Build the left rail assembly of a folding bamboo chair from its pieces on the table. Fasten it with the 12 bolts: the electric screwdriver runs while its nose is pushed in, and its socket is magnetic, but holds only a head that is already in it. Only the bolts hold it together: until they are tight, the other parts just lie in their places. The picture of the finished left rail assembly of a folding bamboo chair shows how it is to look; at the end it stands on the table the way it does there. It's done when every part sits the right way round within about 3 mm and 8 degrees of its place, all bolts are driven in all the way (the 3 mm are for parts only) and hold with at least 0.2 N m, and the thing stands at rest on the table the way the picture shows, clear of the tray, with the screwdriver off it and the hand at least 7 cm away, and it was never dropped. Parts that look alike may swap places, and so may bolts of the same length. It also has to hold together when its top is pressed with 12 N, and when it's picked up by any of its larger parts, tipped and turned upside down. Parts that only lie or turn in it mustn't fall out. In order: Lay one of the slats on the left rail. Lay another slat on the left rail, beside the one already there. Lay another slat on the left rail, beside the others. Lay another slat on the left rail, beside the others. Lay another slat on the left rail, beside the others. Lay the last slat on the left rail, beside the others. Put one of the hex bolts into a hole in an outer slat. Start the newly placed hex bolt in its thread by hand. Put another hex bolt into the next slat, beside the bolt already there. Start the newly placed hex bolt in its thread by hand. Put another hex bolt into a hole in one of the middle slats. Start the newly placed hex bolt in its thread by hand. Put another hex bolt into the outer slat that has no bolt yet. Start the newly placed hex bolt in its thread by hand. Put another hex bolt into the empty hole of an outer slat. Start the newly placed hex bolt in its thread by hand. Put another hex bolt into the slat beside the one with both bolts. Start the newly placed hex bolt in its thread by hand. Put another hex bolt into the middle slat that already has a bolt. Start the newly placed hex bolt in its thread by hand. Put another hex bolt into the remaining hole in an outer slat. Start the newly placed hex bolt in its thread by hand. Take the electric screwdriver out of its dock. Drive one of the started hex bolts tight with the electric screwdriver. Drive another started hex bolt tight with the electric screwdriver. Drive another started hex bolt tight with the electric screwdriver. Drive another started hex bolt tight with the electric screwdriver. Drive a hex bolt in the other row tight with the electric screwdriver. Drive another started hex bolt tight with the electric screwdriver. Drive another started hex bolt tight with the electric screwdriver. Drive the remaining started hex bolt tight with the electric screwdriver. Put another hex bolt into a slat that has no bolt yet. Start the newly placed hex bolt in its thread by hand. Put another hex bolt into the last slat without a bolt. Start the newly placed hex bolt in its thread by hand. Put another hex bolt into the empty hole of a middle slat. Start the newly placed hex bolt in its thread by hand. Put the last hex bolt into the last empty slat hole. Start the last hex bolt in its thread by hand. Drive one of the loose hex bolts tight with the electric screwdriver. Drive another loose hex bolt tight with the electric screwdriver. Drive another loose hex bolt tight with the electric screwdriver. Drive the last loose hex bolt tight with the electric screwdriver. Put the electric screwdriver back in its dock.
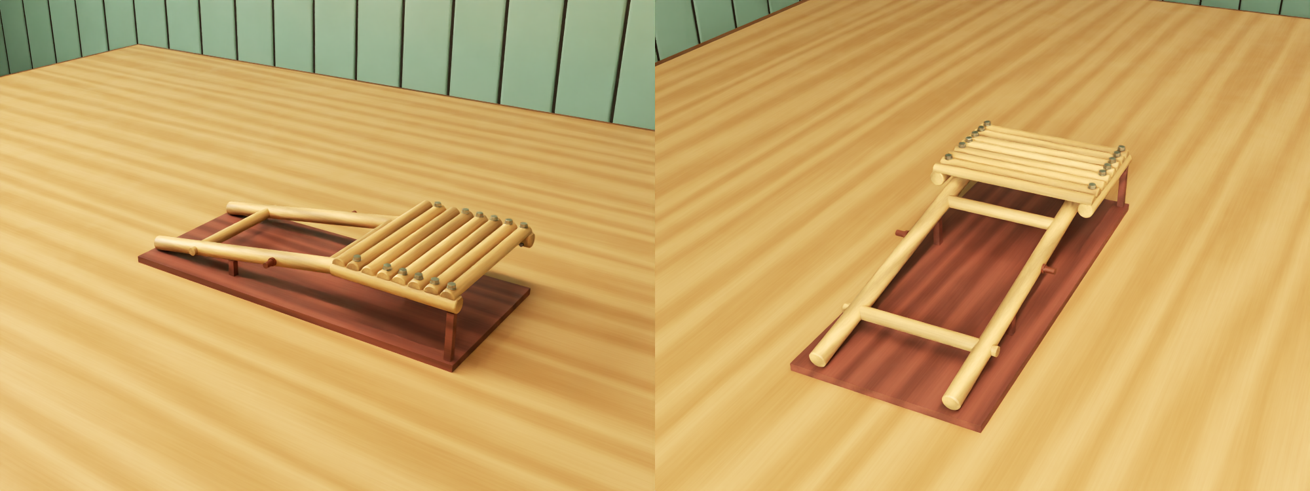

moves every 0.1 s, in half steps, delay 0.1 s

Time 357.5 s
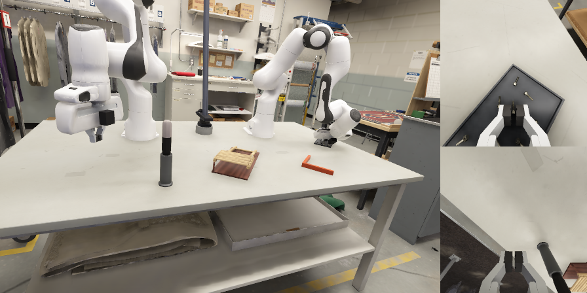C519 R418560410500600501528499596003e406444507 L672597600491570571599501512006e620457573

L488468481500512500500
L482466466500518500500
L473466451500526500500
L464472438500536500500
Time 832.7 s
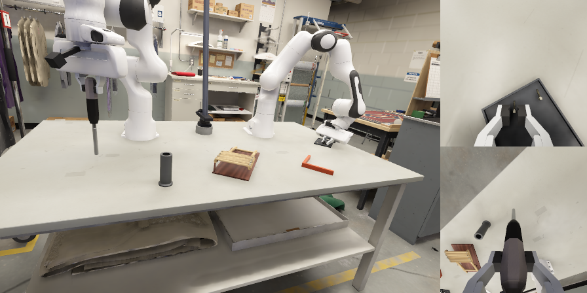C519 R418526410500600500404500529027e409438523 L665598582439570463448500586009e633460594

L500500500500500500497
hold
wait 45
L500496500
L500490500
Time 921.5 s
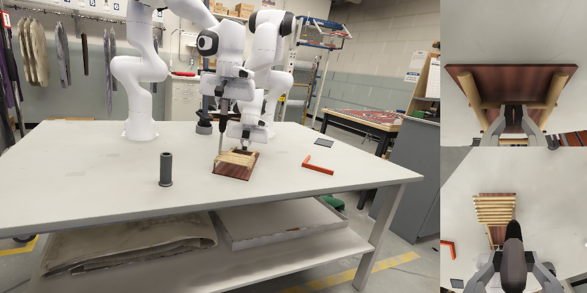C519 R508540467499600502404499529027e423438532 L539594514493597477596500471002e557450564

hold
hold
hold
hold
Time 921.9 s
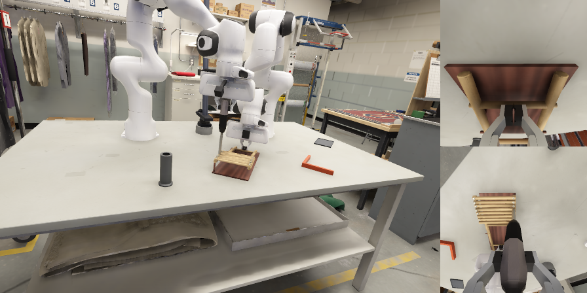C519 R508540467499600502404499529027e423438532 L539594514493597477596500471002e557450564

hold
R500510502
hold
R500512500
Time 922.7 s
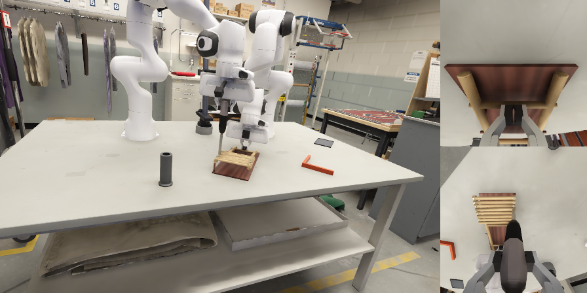C519 R508541467499600502404499529027e424438531 L539594514493597477596500471002e557450564

hold
hold
hold
hold
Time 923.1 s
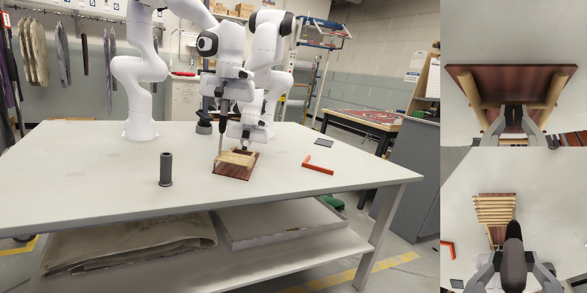C519 R508541467500600502404499529027e424438531 L539594514493597477596500471002e557450564

hold
hold
hold
hold
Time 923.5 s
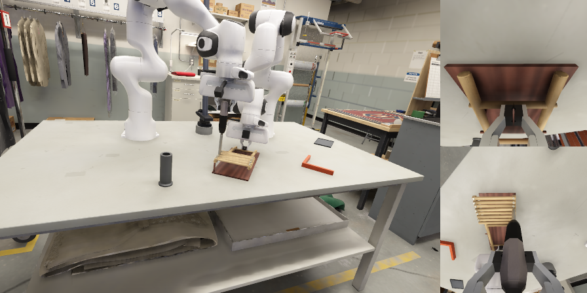C519 R508541467500600502404499529027e424438531 L539594514493597477596500471002e557450564

R500510500
hold
R500512502
hold
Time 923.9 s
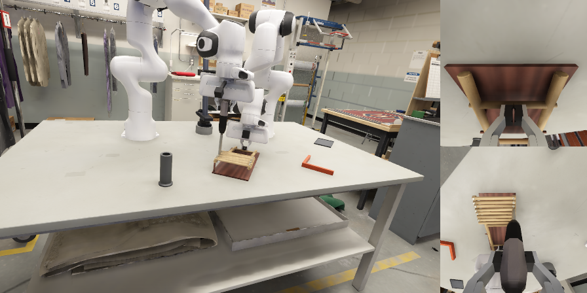C519 R508541467500600502404499529027e424438531 L539594514493597477596500471002e557450564

hold
hold
R500512500
hold
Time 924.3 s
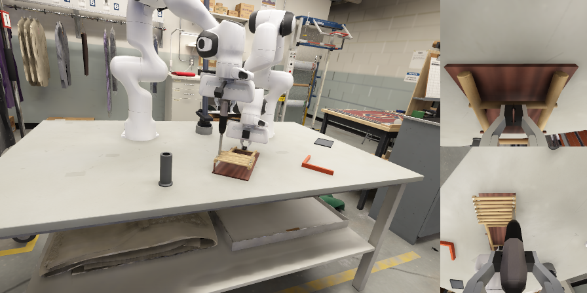C519 R508541467500600502404499529027e424438531 L539594514493597477596500471002e557450564

hold
hold
R500512502
hold
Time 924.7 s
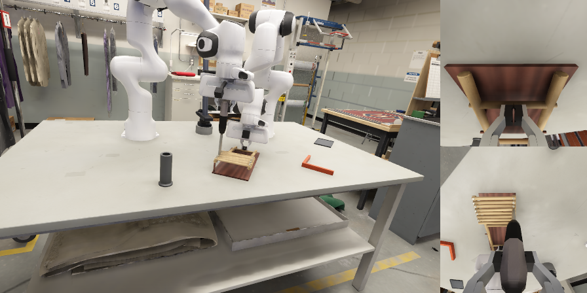C519 R508541467499600502404499529027e424438531 L539594514493597477596500471002e557450564

hold
hold
hold
R500512500
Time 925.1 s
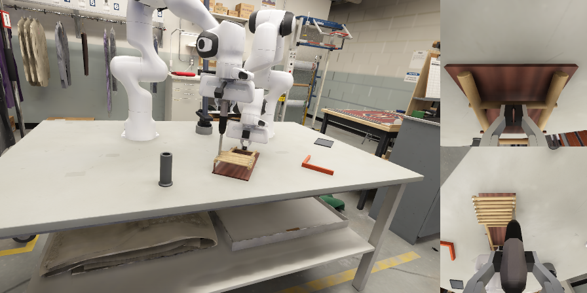C519 R508542467499600502404499529027e424438531 L539594514493597477596500471002e557450564

hold
hold
hold
R500514502
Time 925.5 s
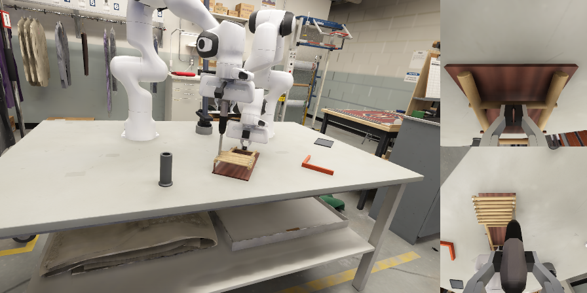C519 R508542467499600502404499529027e424438531 L539594514493597477596500471002e557450564

hold
hold
hold
hold
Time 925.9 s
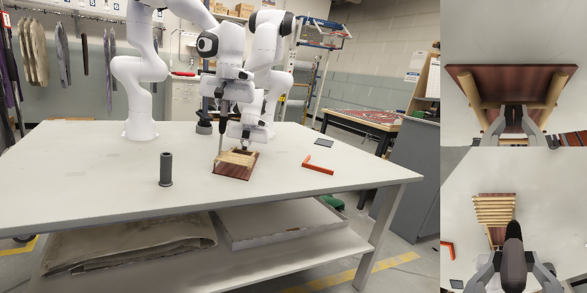C519 R508542467499600502404499529027e424438531 L539594514493597477596500471002e557450564

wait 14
R500512500
R500510500
R500508500
R500504500
R500498500
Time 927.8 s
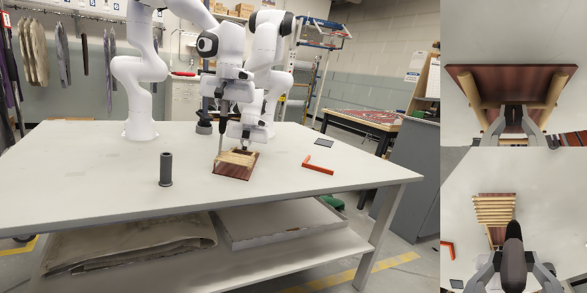C519 R508542467499600502404499529027e424438531 L539594514493597477596500471002e557450564

R500494500
R500492502
R500488502
R500482498
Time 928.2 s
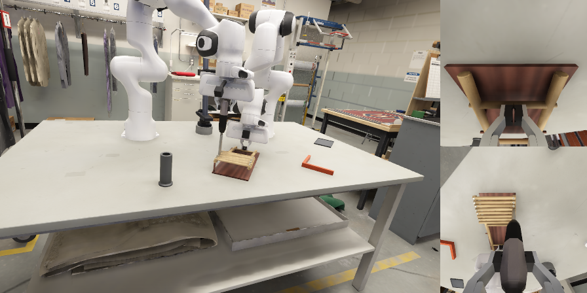C519 R508541467500600502404499529027e423438532 L539594514493597477596500471002e557450564

R501480494
R497488492
R497490488
R496494483
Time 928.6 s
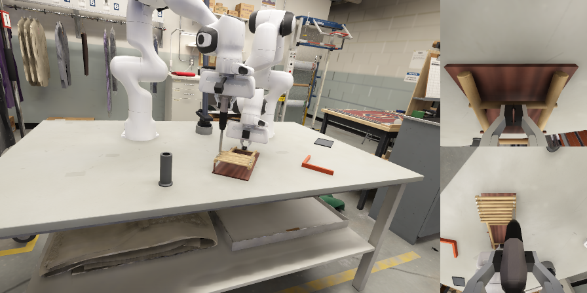C519 R508538466500600502404500529027e423437533 L539594514493597477596500471002e557450564

R496496479
R494500481
R496500483
R497500490
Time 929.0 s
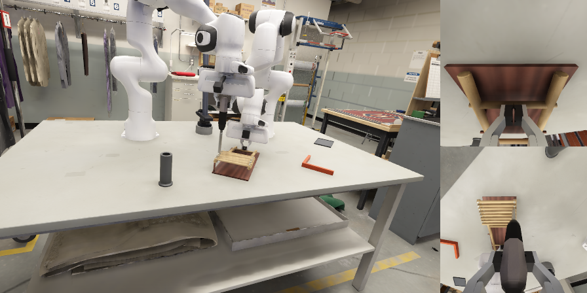C519 R507537462500600502404500529027e423438531 L539594514493597477596500471002e556450564

R499500494
hold
R500500500
hold
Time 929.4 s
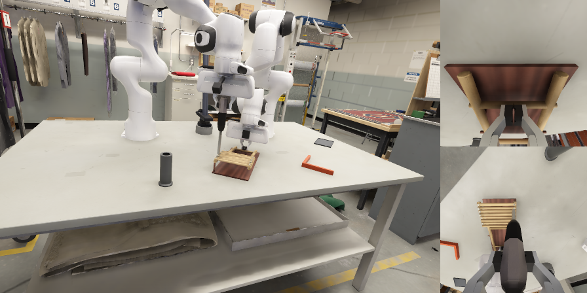C519 R507537461500600502404500529027e423438530 L539594514493597477596500471002e556450564

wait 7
R500502500
R498508500
R498514500
R498514500
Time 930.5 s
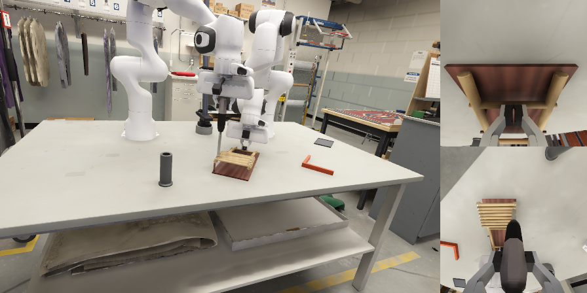C519 R507539461500600502404500529027e423438530 L539594514493597477596500471002e557450564

R500514500
R500516502
hold
hold
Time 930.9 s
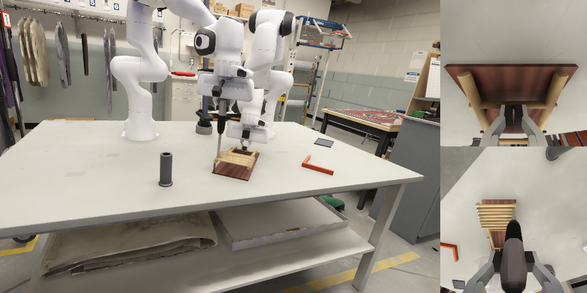C519 R507540460500600501404500529027e424438529 L539594514493597477596500471002e557450564

hold
R500512504
hold
R500514504
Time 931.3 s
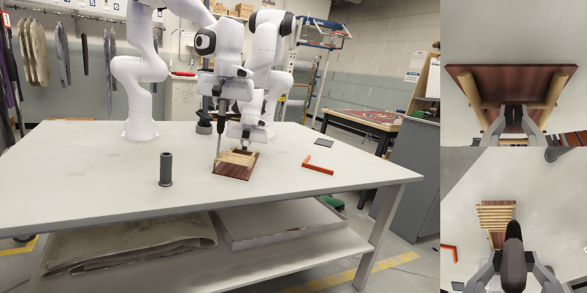C519 R506540460499600500404499529027e424438529 L539594514493597477596500471002e557450564

hold
hold
hold
hold
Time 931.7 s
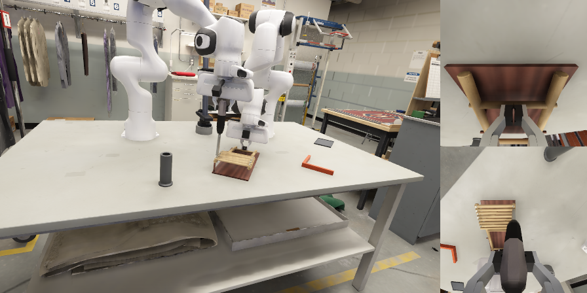C519 R506540461499600502404498529027e424438529 L539594514493597477596500471002e556450564

hold
hold
hold
hold
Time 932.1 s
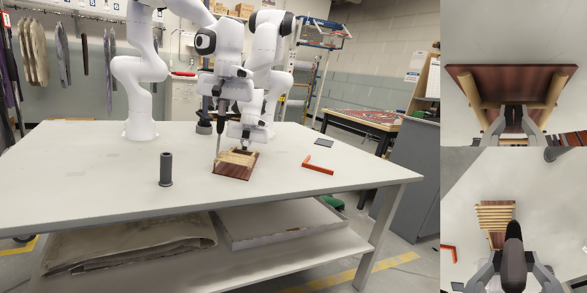C519 R506540460499600501404499529027e424438529 L539594514493597477596500471002e557450564

hold
hold
hold
hold
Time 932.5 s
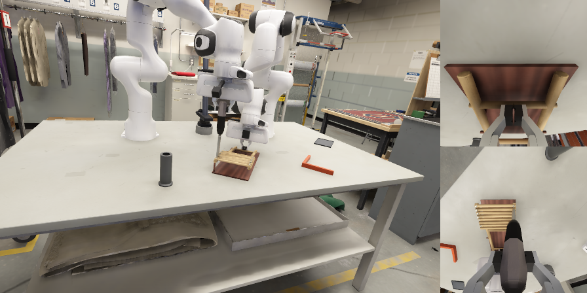C519 R506540461500600502404499529027e424438529 L539594514493597477596500471002e557450564

hold
hold
hold
R500506502
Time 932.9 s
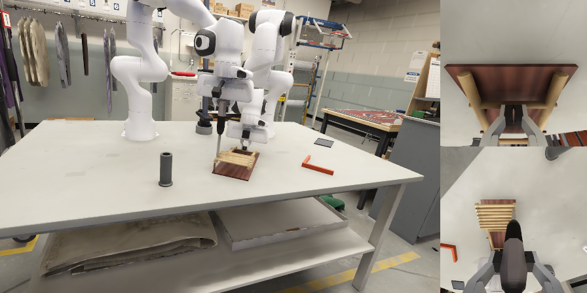C519 R506541461500600502404499529027e424438529 L539594514493597477596500471002e557450564

R502504502
R502504502
R502502504
R502500504
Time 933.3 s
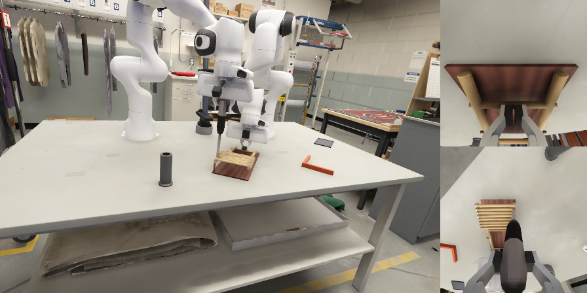C519 R507540461499600502404499529027e424438529 L539594514493597477596500471002e557450564

R502500504
R502500504
R502498504
R504496504
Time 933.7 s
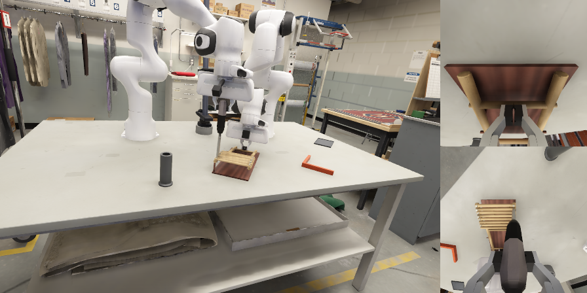C519 R507540461500600501404499529027e423438530 L539594514493597477596500471002e557450564

R504494504
hold
R504492504
hold
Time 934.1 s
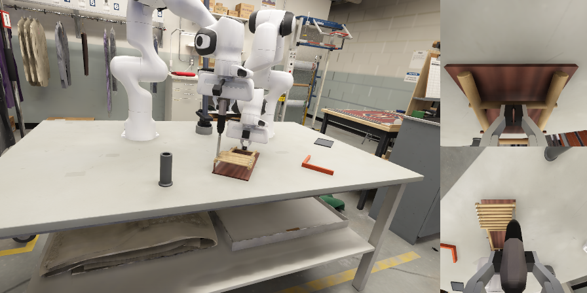C519 R507540462499600500404499529027e423438530 L539594514493597477596500471002e557450564

R502494502
hold
hold
hold
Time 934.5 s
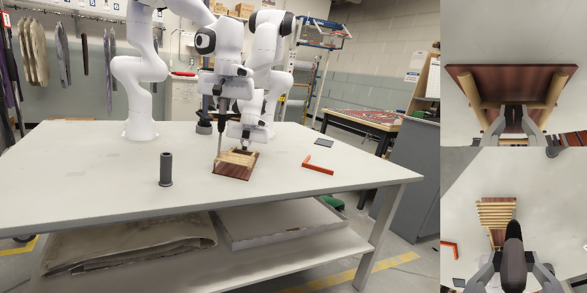C519 R507539462501600502404500529027e423438530 L539594514493597477596500471002e557450564

hold
hold
hold
hold
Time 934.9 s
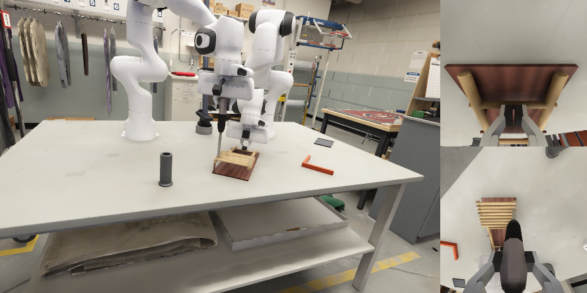C519 R507539462500600502404500529027e423438530 L539594514493597477596500471002e557450564

R500494500
R500490500
R504488498
R508490497
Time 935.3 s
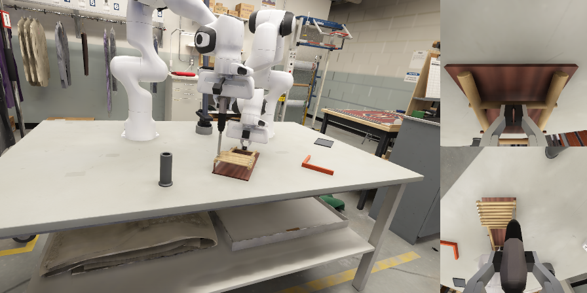C519 R507538462500600502404500529027e423438531 L539594514493597477596500471002e557450564

R511490495
R511492495
R509496495
hold
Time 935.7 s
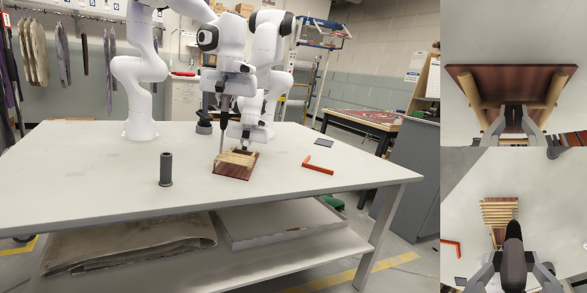C519 R509536461500600502404500529027e423438530 L539594514493597477596500471002e556450564

hold
R502498500
hold
hold
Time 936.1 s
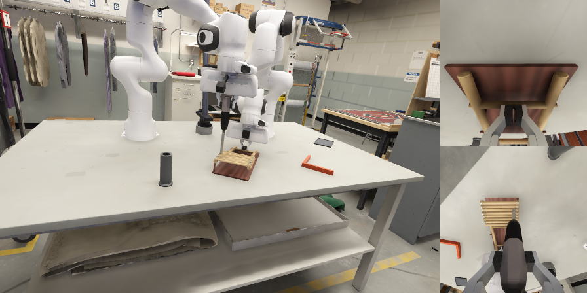C519 R510536461500600502404500529027e424438529 L539594514493597477596500471002e557450564

hold
hold
hold
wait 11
R496500500
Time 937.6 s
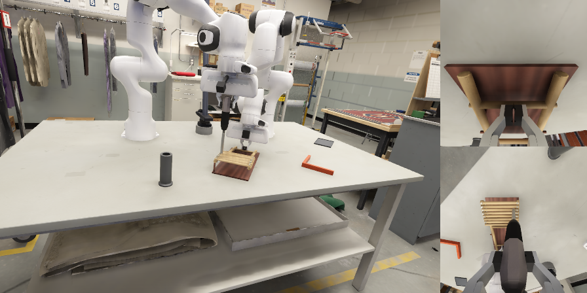C519 R510536461500600502404500529027e424438529 L539594514493597477596500471002e557450564

R490502501
R486502500
R488504501
R492506499
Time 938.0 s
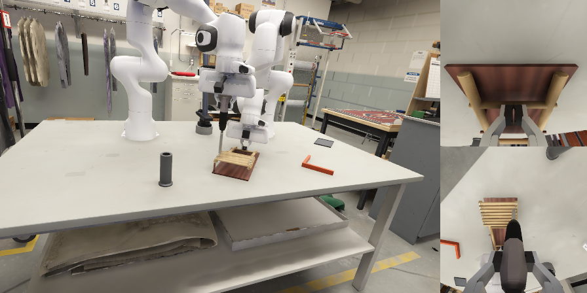C519 R508537461501600502404500529027e423438530 L539594514493597477596500471002e557450564

R496502500
hold
hold
hold
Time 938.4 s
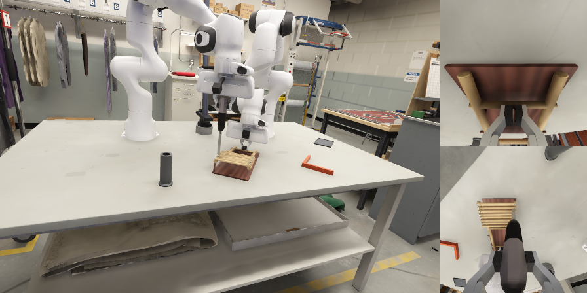C519 R507538461500600502404500529027e423438530 L539594514493597477596500471002e557450564

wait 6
R500504500
R498510500
R498514500
R498512500
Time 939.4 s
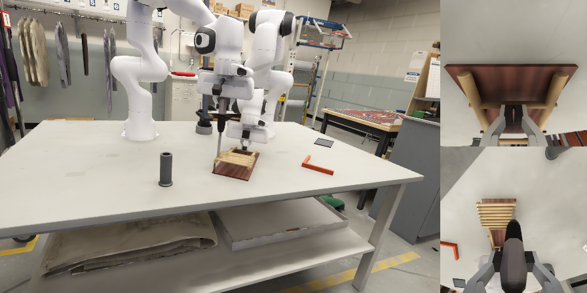C519 R507539461500600502404500529027e423438530 L539594514493597477596500471002e556450564

R500514500
R500516500
hold
R498510502
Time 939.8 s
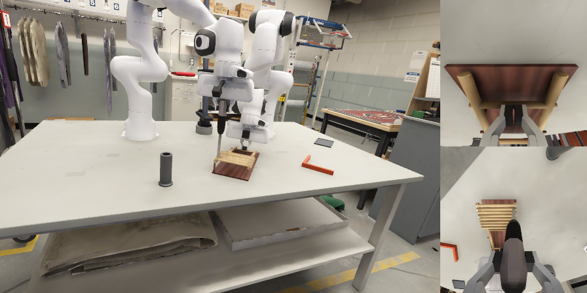C519 R507540461500600502404500529027e424438529 L539594514493597477596500471002e557450564

R498512504
R500514504
R502514504
R502516504
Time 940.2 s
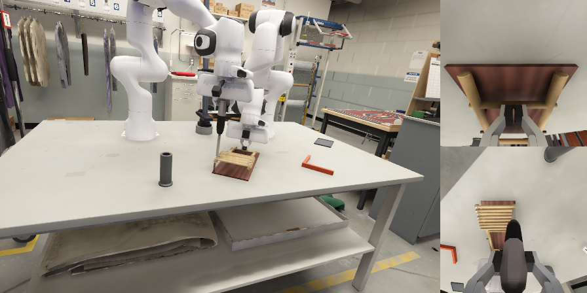C519 R506540460499600501404498529027e424438529 L539594514493597477596500471002e557450564

hold
R502514504
hold
R500514502
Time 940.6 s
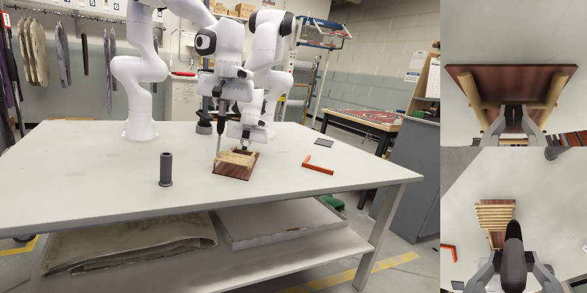C519 R507540461499600502404499529027e424438529 L539594514493597477596500471002e557450564

hold
hold
hold
hold
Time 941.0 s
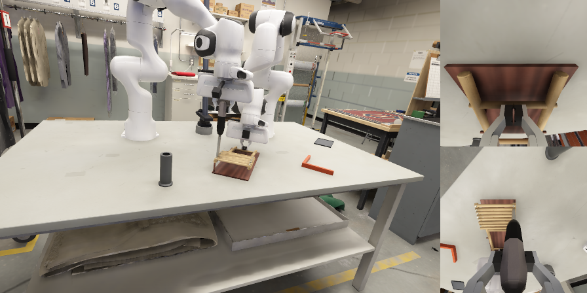C519 R507541461500600502404499529027e424438529 L539594514493597477596500471002e557450564

hold
hold
hold
hold
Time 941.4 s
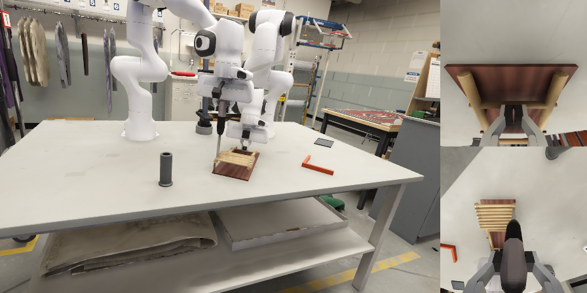C519 R507541461500600502404499529027e424438529 L539594514493597477596500471002e557450564

hold
R500512500
hold
R500512500
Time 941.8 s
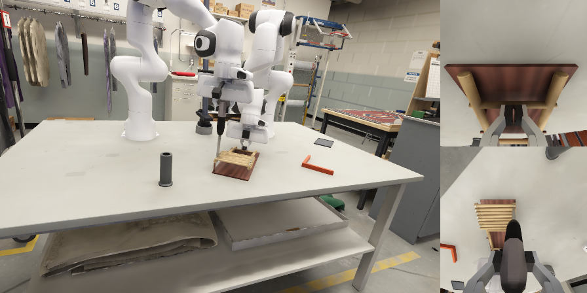C519 R507541461499600502404499529027e424438528 L539594514493597477596500471002e557450564

R500512502
R500514502
hold
hold
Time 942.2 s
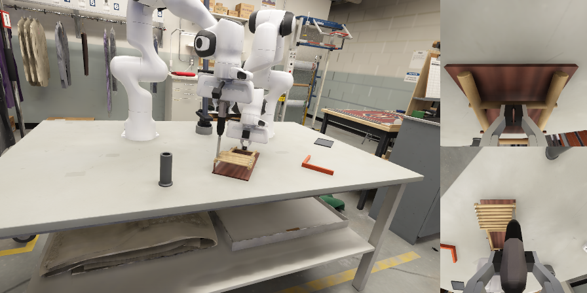C519 R507541461499600502404499529027e424438528 L539594514493597477596500471002e556450564

hold
hold
hold
hold
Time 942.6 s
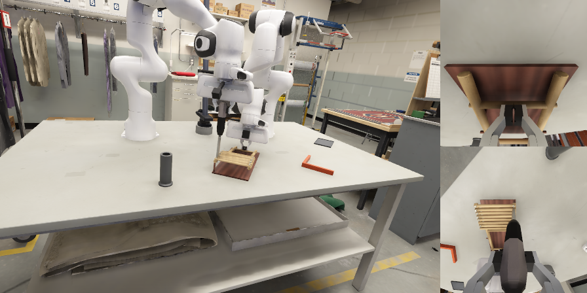C519 R507541461499600502404499529027e424438528 L539594514493597477596500471002e557450564

hold
hold
R500514502
hold
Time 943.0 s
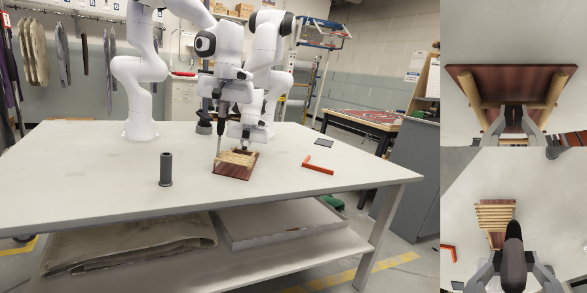C519 R507542461499600502404499529027e424438528 L539594514493597477596500471002e557450564

hold
hold
hold
hold
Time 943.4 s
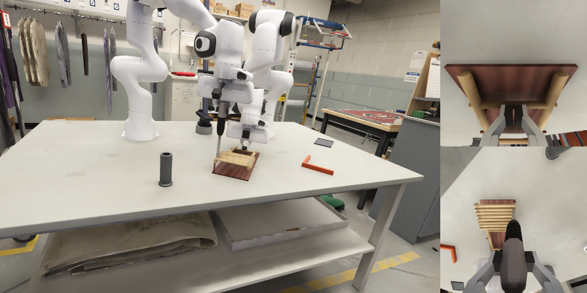C519 R507542461499600502404499529027e424438528 L539594514493597477596500471002e557450564

hold
hold
hold
R500514500
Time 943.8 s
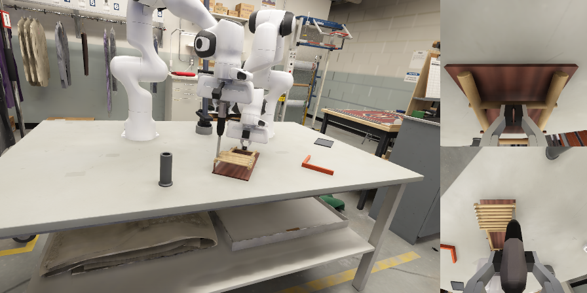C519 R507542461499600502404499529027e424438528 L539594514493597477596500471002e557450564

hold
hold
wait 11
R498512502
R498510502
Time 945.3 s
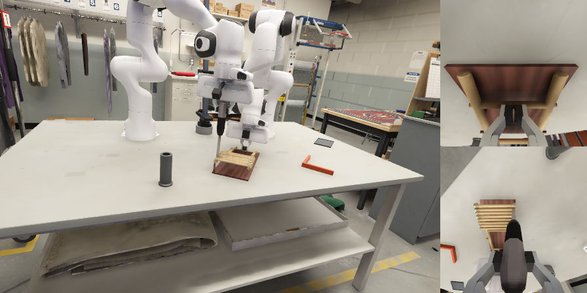C519 R507542461499600502404499529027e424439528 L539594514493597477596500471002e557450564

R498506500
R500502500
R500498500
R500494502
